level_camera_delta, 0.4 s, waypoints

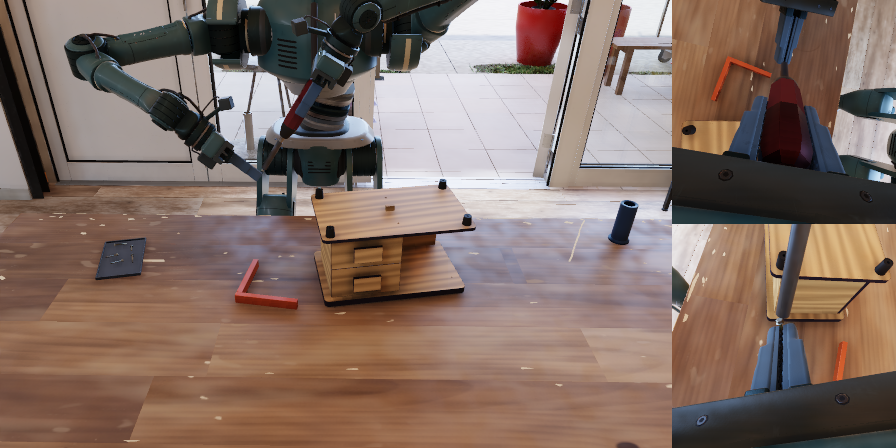R -169 526 1049, 76 65 -1, 25 -31 -92, 2. L -64 380 1052, -52 85 1, 1 0 100, 31. Base. Camera 753, 0 53 85, 100 0 0

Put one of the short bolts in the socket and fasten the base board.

R503491500500500500498 L500499500500500500469 B501500500
